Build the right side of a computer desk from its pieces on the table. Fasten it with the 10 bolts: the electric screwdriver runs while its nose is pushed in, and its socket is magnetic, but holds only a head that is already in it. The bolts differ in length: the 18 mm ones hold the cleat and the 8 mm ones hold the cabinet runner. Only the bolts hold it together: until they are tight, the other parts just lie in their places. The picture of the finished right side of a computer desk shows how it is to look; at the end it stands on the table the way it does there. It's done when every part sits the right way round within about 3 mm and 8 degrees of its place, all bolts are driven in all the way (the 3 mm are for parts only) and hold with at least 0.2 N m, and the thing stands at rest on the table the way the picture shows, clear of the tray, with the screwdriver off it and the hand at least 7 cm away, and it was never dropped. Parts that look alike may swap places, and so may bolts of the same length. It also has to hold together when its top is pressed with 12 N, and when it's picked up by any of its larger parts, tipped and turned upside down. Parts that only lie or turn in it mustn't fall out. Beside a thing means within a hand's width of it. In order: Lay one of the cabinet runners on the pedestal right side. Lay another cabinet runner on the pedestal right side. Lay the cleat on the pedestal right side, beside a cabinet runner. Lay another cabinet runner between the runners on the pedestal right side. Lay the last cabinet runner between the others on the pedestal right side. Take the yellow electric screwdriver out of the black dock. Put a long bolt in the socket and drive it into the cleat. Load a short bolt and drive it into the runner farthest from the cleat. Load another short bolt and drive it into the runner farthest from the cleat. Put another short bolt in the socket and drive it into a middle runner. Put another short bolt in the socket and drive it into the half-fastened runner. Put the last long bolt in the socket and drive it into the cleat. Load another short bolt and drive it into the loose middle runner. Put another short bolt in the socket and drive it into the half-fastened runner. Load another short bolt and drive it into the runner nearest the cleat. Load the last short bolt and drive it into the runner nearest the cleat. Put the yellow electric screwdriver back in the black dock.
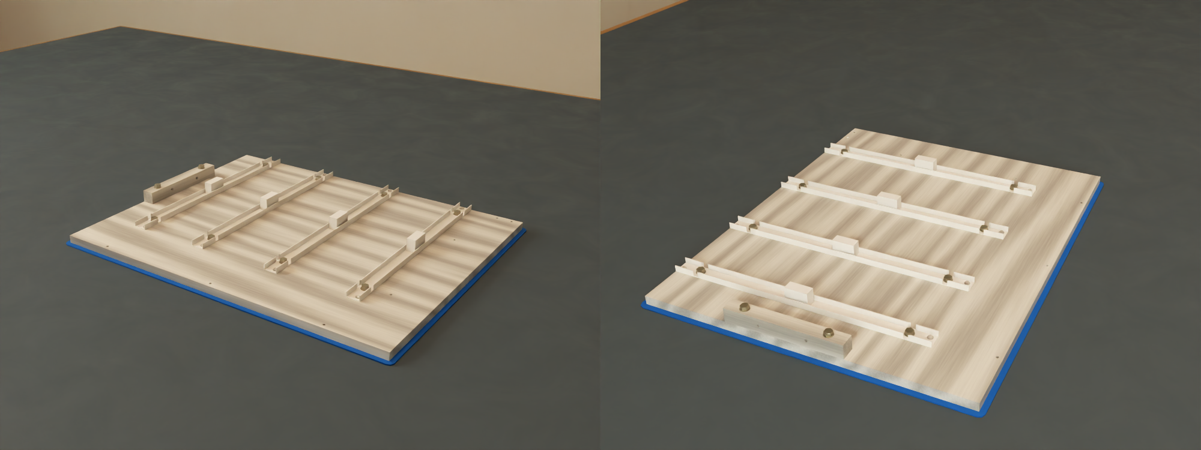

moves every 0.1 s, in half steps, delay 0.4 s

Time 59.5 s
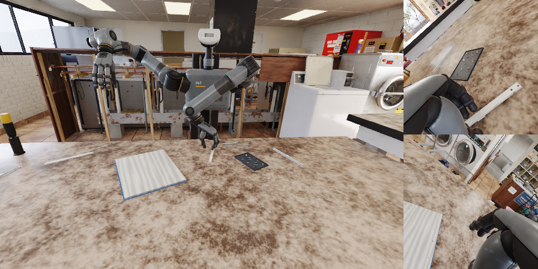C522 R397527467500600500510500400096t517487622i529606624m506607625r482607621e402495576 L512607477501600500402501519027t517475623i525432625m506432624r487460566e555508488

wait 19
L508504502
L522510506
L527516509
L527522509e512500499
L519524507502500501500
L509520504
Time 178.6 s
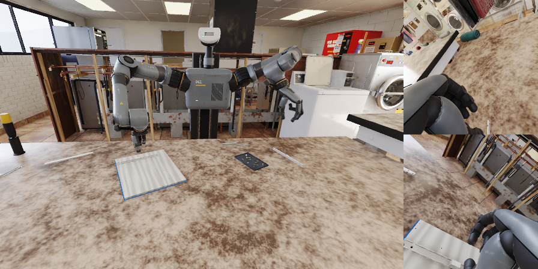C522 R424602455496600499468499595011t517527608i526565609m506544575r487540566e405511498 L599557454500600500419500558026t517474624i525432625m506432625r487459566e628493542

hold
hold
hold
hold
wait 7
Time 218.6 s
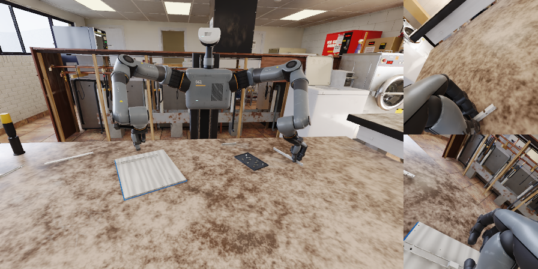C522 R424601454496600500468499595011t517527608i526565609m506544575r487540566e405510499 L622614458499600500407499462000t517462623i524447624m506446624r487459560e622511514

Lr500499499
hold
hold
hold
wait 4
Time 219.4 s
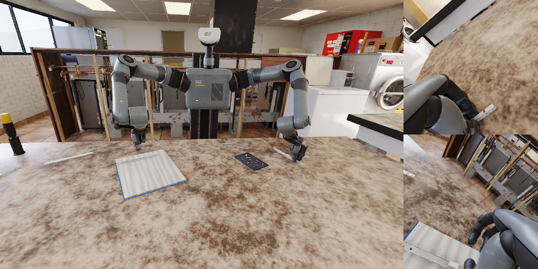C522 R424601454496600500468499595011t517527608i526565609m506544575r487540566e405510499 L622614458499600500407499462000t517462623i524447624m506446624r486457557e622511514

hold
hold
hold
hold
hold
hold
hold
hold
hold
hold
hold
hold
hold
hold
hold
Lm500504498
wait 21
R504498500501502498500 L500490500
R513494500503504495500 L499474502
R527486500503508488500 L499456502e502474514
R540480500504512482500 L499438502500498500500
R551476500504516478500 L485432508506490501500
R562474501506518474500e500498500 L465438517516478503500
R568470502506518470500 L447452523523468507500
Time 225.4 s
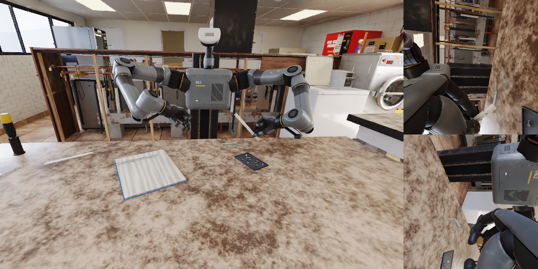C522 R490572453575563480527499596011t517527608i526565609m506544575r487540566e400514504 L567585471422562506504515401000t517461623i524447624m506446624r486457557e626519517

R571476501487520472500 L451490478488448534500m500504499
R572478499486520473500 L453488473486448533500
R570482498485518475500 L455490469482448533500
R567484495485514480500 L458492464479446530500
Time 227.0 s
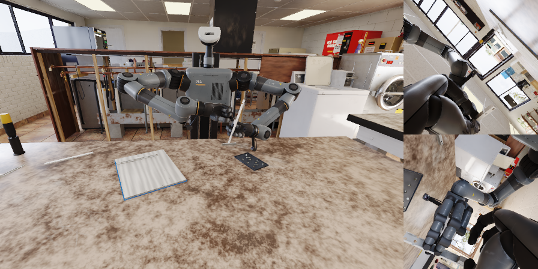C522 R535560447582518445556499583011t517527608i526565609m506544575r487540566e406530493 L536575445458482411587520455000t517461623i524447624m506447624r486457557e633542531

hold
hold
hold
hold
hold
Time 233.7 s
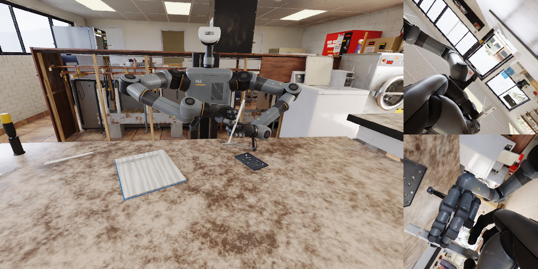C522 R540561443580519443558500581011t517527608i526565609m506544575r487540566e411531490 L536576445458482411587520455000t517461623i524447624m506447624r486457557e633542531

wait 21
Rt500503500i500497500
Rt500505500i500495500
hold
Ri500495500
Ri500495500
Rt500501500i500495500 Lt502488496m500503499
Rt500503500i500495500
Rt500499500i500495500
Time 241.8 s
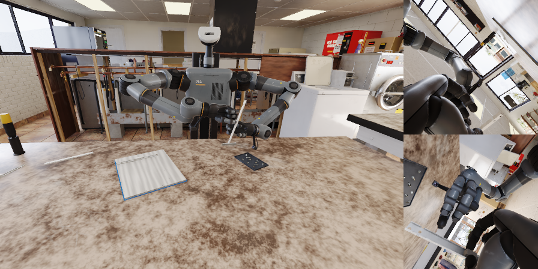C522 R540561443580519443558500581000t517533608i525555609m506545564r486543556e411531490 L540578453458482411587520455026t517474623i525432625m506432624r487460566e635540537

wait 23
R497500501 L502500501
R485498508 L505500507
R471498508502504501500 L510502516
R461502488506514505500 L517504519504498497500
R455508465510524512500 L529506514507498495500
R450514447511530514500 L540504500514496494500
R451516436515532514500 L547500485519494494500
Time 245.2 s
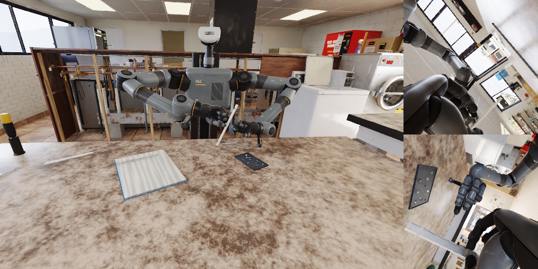C522 R525564433563532429575500566000t517533608i525555609m506545564r486543556e405526495 L549579455460493408589520460026t517474623i525432625m506432624r487460566e638533544

R438524436526544510500 L559502475530490488500
R435524437529548510500 L558502477535490488500
R436524440530550506500 L554500480537488489500
R438524445531550504500 L552498485537488489500
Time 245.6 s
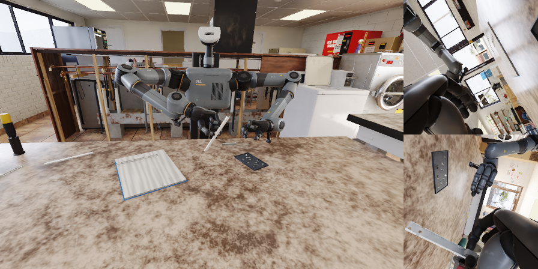C522 R514568420539548421590499544000t517533608i525555609m506545564r486543556e405520496 L560580449466512407593520468026t517474623i525432625m506432624r487460566e638527547

R437524452532550502500 L551500491538488490500
R437522456532550498500e523472489 L546500496537488492500
R438526463531550495500 L544502501537488493500
R436530471530550492500 L541502507538488494500
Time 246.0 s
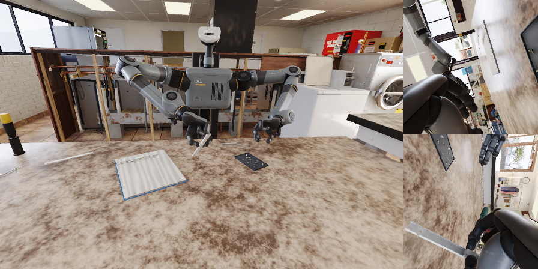C522 R497575405504569428600499504000t517533608i525555609m506545564r486543556e410509493 L575581445477542412597518483026t517474623i525432625m506432624r487460566e638518552

R436530480530552488500 L538504514540490495500
R435530486528552484500e504500497 L534506521540490495500
R435528493526550484500 L531508528540488495500
R435526502525550481500 L528508534539488497500
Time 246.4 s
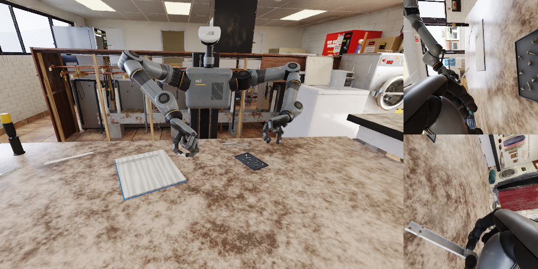C522 R483581398484583447595499470000t517533608i525555609m506545564r486543556e414505491 L584582445487563424599515495026t517474623i525432625m506432624r487460566e637515553

R436528513522550477500 L525504539541488498500
R438530519520550477500 L523502544541488498500
R438534528519548476500 L516502550541488498500
R440536531514546476500 L511504554540490500500
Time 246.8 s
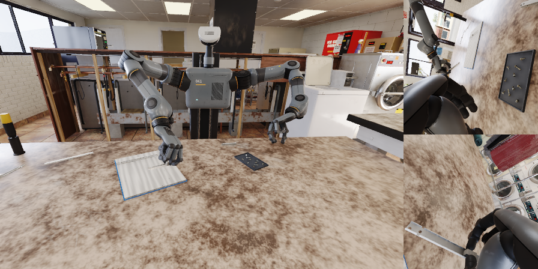C522 R467589397480595477573499432000t517533608i525555609m506545564r486543556e414505491 L592585452496585448599510509026t517474623i525432625m506432624r487460566e637511554

R448542528510538478500 L510506556537490502500
R462550524506530483500 L507506554532490502500
R480558515503516490500 L502504550527492500500
R491558505502506496500t501505498 L500504540521494502500
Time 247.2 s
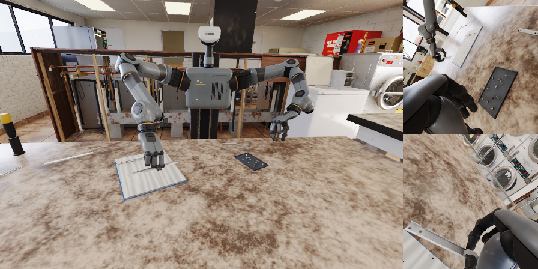C522 R456595402492599494547499412000t517533608i525555609m506545564r486543556e409508495 L596586462500596472598505519026t517474623i525432625m506432624r487460566e636510556

R498548499 L499504526514496503500
R501534498e505516489 L499502515509498500500
R503516499 L499500506504500500500
R500504500
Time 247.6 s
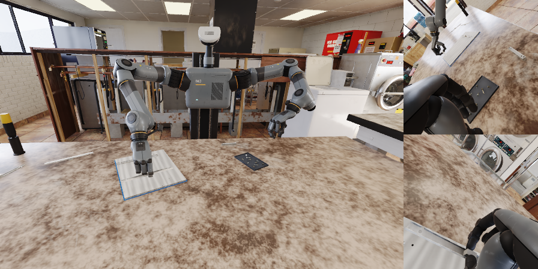C522 R449608407502600500529499404000t517533608i525555609m506545564r486543556e403516498 L597587475500600496596501527026t517474623i525432625m506432624r487460566e636509560

hold
hold
hold
hold
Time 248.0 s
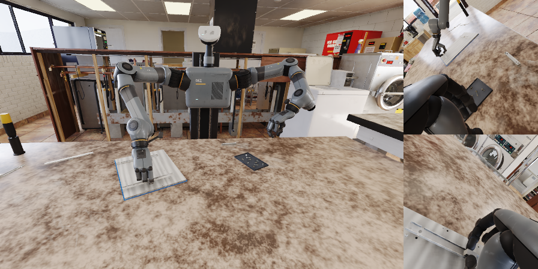C522 R449613406502600500529499404000t517533608i525555609m506545564r486543556e404518497 L597587477500600500596500528026t517474623i525432625m506432624r487460566e636508560

hold
L499500502
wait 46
R500504500499498502500
R500510500502496505500
R500512500504496506500
R501512498502498505500
R501510498
R502508501
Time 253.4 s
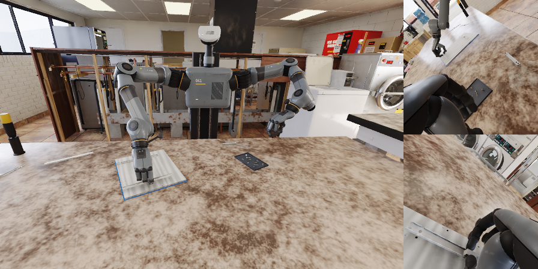C522 R449613406501600499530499405000t517533608i525555609m506545564r486543556e405519496 L597587477500600500596500528026t517474623i525432625m506432624r487460566e636508560

hold
hold
hold
hold
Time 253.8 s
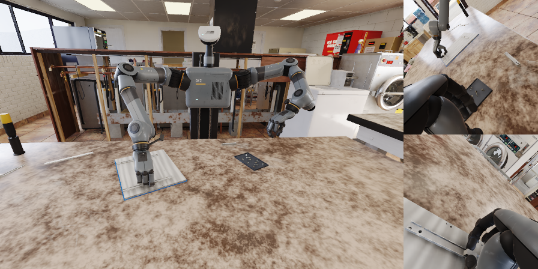C522 R449616406498600501531501405000t517533608i525555609m506545564r486543556e406519495 L597587477500600500596500528026t517474623i525432625m506432624r487460566e636508560

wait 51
Rt501503499i500496498
Rt500501500i500499500
Rt500499500i500501500
Rt500498500i500502500
Rt500497500i500503500
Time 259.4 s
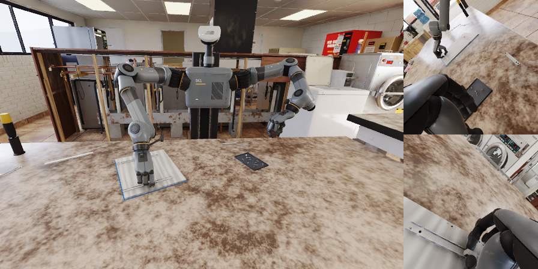C522 R449616406498600501531501405000t517533608i525555609m506545564r486543556e406520495 L597587477500600500596500528026t517474623i525432625m506432624r487460566e636508560

R500500500t500499500i500504500m500499504r500499503
Rt500501500m500500506r500498506
Rt500502500m500500506r500498507
Rt500498500i500505500m500500506r500499506
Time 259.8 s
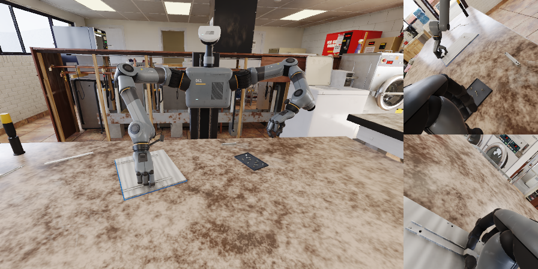C522 R449616406498600501531501405003t517531608i525557609m506545564r486543556e406520495 L597587477500600500596500528026t517474623i525432625m506432624r487460566e636508560

R500498500t500496500i500506500m500499505r500500504
R498496499r500500503
R498492499m500500502
R500482500
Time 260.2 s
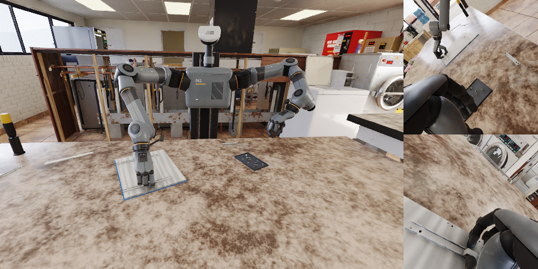C522 R449616406498600501531501405004t517532608i525560609m506544571r487540564e406520495 L597587477500600500596500528026t517474623i525432625m506432624r487460566e636508560

R499470502
R499460502
R498454499
R500454500
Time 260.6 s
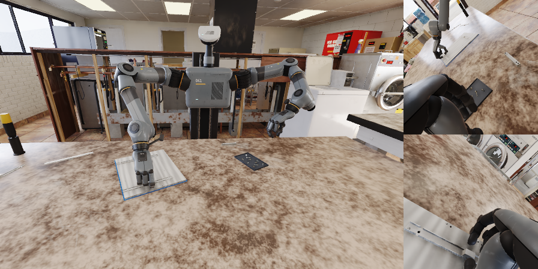C522 R449614406498600501531501405010t517528608i526565609m506544575r487540566e405518495 L597587477500600500596500528026t517474623i525432625m506432624r487460566e636508560

R500460500e503472508
R501472498
R501486498
R500496500
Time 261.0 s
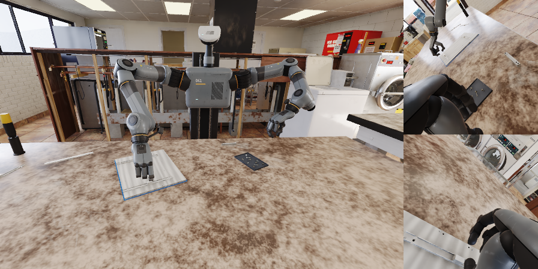C522 R449605406498600501531501405010t517528608i526565609m506544575r487540567e404513498 L597587477500600500596500528026t517474623i525432625m506432624r487460566e636508560

hold
hold
hold
hold
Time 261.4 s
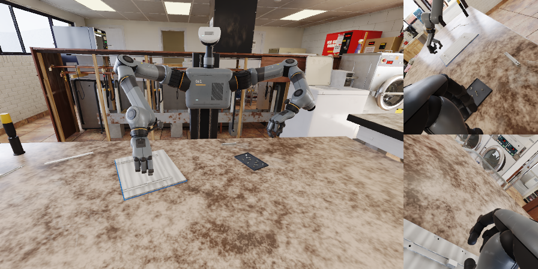C522 R449601406498600501531501405010t517528608i526565609m506544575r487540567e405510499 L597587477500600500596500528026t517474623i525432625m506432624r487460566e636509560

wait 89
L500498500
R500490500 L500490500e501488498
R500474500 L500474500e501472498
R500458500e500460500 L500460500e499458497
R499452502e500452500 L500452500e498452499
R499452502e500452500 L500452500e500452500
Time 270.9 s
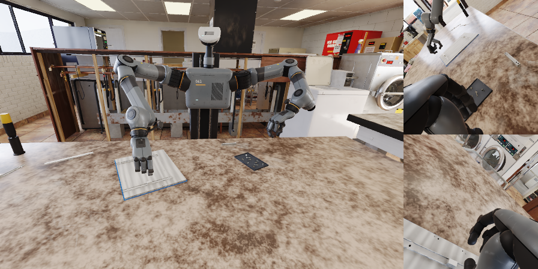C522 R449601406498600501531501405010t517528608i526565609m506544575r487540567e405510499 L597587477500600500596500528026t517474623i525432625m506432624r487460566e636509560

R500462500 L499462502e500460500
R500478500 L499478502
hold
hold
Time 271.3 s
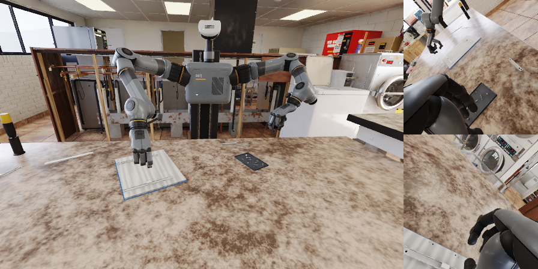C522 R449590406498600501531501405010t517528608i526565609m506544575r487540567e405499499 L597576477500600500596500528026t517474623i525432625m506432624r487460566e636498560

hold
hold
hold
hold
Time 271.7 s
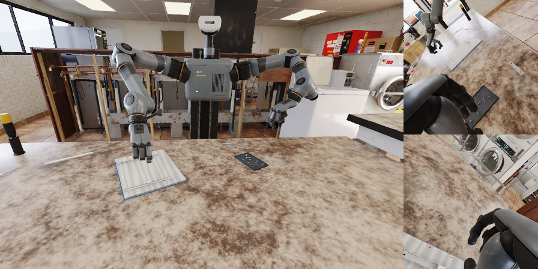C522 R449587406498600501531501405010t517528608i526565609m506544575r487540567e405497499 L597574477500600500596500528026t517474623i525432625m506432624r487460566e636496560

B494500500
B480500500
L500498504 B465500500
B455500500
B452500500
B456500501
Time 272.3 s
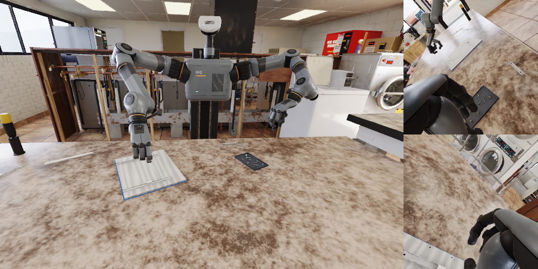C522 R449588407498600501531502405010t517528608i526565609m506544575r487540567e404497502 L597574478500600500596500528026t517474623i525432625m506432624r487460566e635496564

B468500501
R502506492502500501500 B485500500
R507506490502498501500 L503504493 B497500506
R520506485502496501500 L513504502502496501500 B501500519
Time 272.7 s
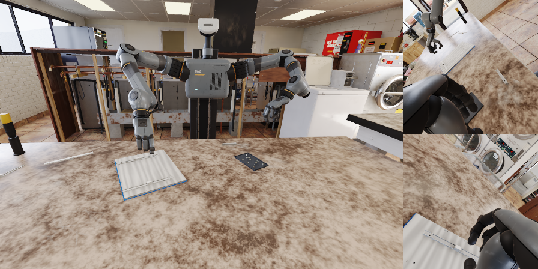C522 R447587428498600500531501405010t517528608i526565609m506544575r487540567e402497522 L595573499500600499596500528026t517474623i525432625m506432624r487460566e633496584

R547502481502492501500 L527502522502492501500 B500500537
R573496482500488500500 L542498542500488500500 B500500553
R584492487497488501500 L544498550498486499500e487488554 B500500563
R571498492499490502500 L533500543500490500500 B500500568
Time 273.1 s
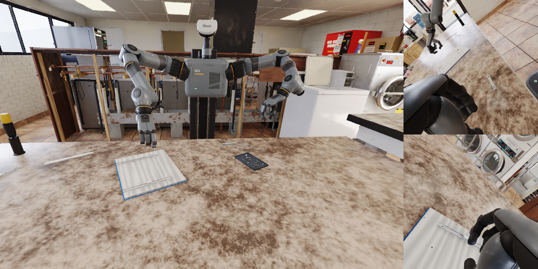C522 R449587432498600501533502406010t517528608i526565609m506544575r487540567e404497523 L596574506500600500596500529026t517474623i525432625m506432624r487460566e633496592

R545502495500492500500 L516500526500494500500 B500500569
R517502497 L506500512500496500500 B500500566
R496498498 L497498501 B500500559
R479498498500504500500 L493498488500504500500 B500500549
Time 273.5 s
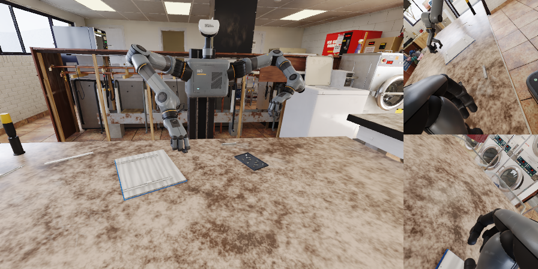C522 R492587424497600500555502417010t517528608i526565609m506544575r487540567e430498499 L617573531500600500585500552026t517474623i525432625m506432624r487460566e629494625

R458500495500506500500 L487500472500508500500 B500500536
R437502492500510500500 L483500456500510500500 B500500519
R423502489501512498500 L478498445500512500500
R423502489501512498500e453492519 L477498447501512498500
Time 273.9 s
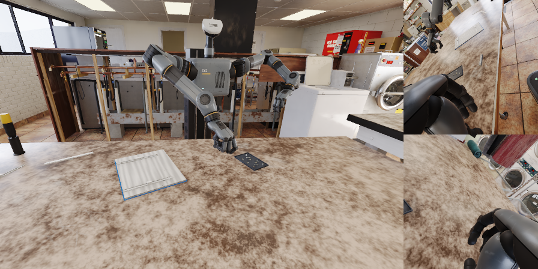C522 R530587424497600500572502430010t517528608i526565609m506544575r487540567e450498487 L629574556500600500572500569026t517474623i525432625m506432624r487460566e622494647

R443500494500508500500 L483498463501508498500
R471498499500504500500 L493500483500504500500
hold
L500500500
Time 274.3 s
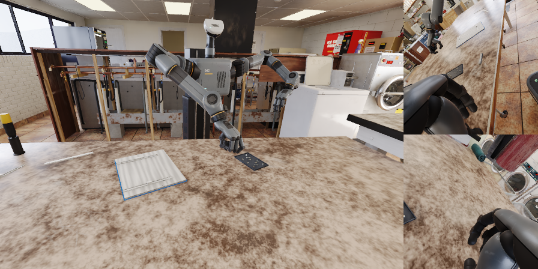C522 R525587424497600500570502428010t517528608i526565609m506544575r487540567e444497488 L628574553500600500574500567026t517474623i525432625m506432624r487460566e626495642

hold
hold
R500500500
hold
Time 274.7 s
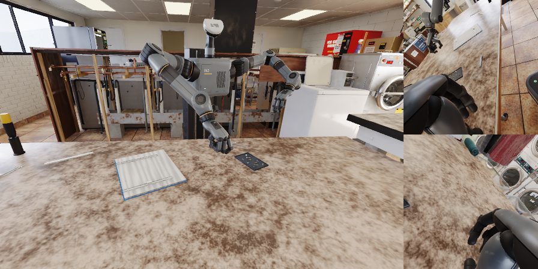C522 R519587423497600500568502426010t517528608i526565609m506544575r487541567e441497490 L626574549500600500576500565026t517474623i525432625m506432624r487460566e628495640

hold
hold
hold
hold
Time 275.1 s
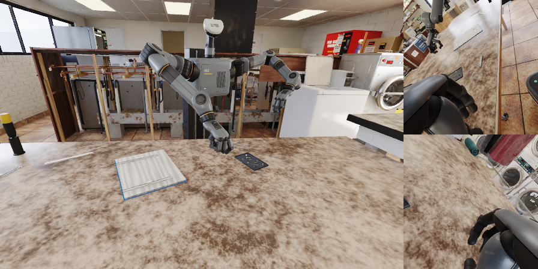C522 R519587423497600500568502426010t517528608i526565609m506544575r487541567e441497490 L626574549500600500576500565026t517474623i525432625m506432624r487460566e628495640

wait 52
L496502494498500499500
L493506483496502498500
L486512469492504498500
L476520453488504497500
L466526441485506495500
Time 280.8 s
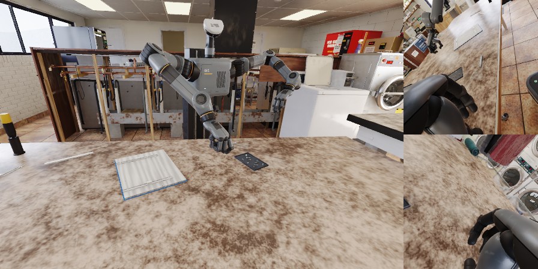C522 R519587423497600500568502426010t517528608i526565609m506544575r487540567e441497490 L626574549500600500576500565026t517474623i525432625m506432624r487460566e628495640

L454530429480506495500
L442532418477504498500e524530451
L429536412474504499500
L415536410470502501500
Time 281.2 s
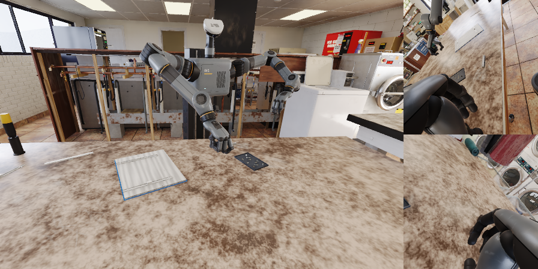C522 R519587423497600500568502426010t517528608i526565609m506544575r487541567e441497490 L622577540502600493578503563026t517474623i525432625m506432624r487460566e631497633

L402532408468498502500
L393528410467494504500
L386522414465488508500
L383516421468482511500
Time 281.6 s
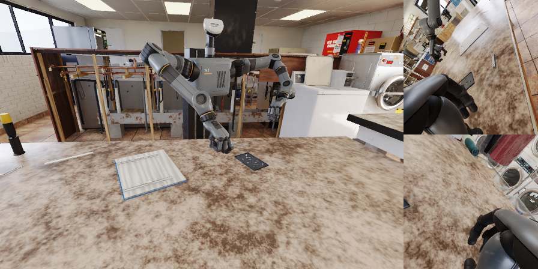C522 R519587423497600500568502426010t517528608i526565609m506544575r487541567e441497490 L608585521503597476580512559026t517474623i525432625m506432624r487460566e636505621

L387508432472476511500
L395498442478470514500e474616458
L406494455483464516500e461626470
L424494470490460515500e448624479
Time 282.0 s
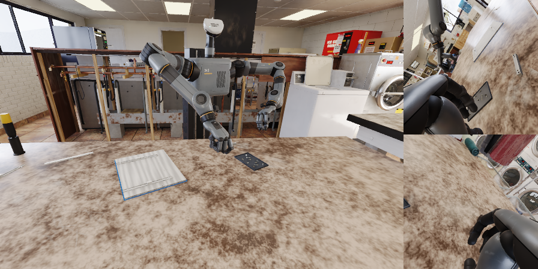C522 R519587423497600500568502426010t517528608i526565609m506544575r487541567e441497490 L585590500501589454575529559026t517474623i525432625m506432624r487460566e637523607

L438490481499456515500e435620486
L453494492508456515500e426614493
L466500506514456516500e420604499
L477506515522458515500e415592505
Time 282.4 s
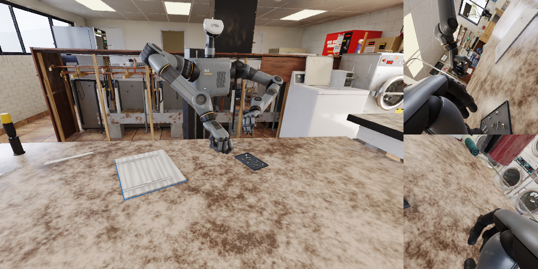C522 R519588423497600500568502426010t517528608i526565609m506544575r487541567e441497490 L563590488505582443556545569026t517474623i525432625m506432624r487460566e630548598

L485508526526462515500e412580508
L490510535529466514500e414568512
L492514539531470513500e416556513
L493514541531476513500e421544511
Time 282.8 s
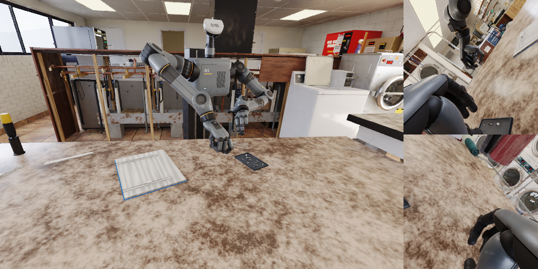C522 R519588423497600500568502426010t517528608i526565609m506544575r487541567e441497490 L554590487511587453525544587026t517474623i525432625m506432624r487460566e613570598

L493512541531482513500e430534511
L495510538528486511500e438526508
L496508531522488509500e450518507
L497506525517492506500e462512504
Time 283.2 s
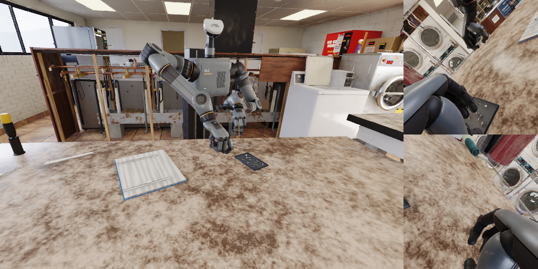C522 R519587423497600500568502426010t517528608i526565609m506544575r487541567e441497490 L552593495509597476499524597026t517474623i525432625m506432624r487460566e595583600

L496504518513496504500
L497502510
L501500503502498501500
hold
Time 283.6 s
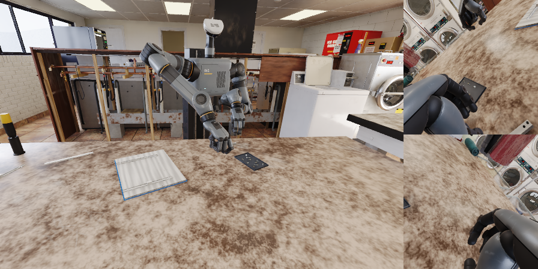C522 R519587423497600500568502426010t517528608i526565609m506544575r487540567e441497490 L550595504502600495487505599026t517474623i525432625m506432624r487460566e584587602

L500500500
hold
hold
hold
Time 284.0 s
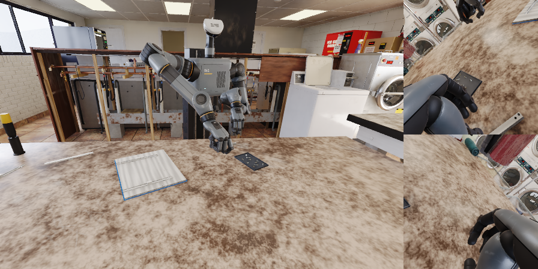C522 R519587423497600500568502426010t517528608i526565609m506544575r487541567e441497490 L550595506500600500486500599026t517474623i525432625m506432624r487460566e583587602

hold
L500506500
L500518500
L500534500
L499546502500502500500
L499544502
L501534503
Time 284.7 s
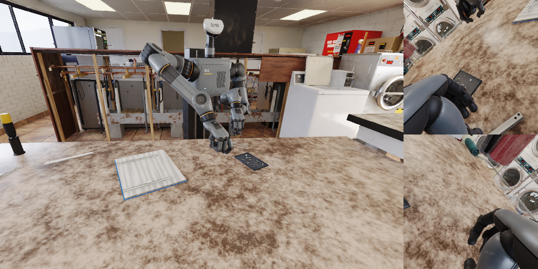C522 R519587423497600500568502426010t517528608i526565609m506544575r487540567e441497490 L550597506501600500485500599026t517474623i525432625m506432624r487460566e583587603

L501522503
L500508500
hold
hold
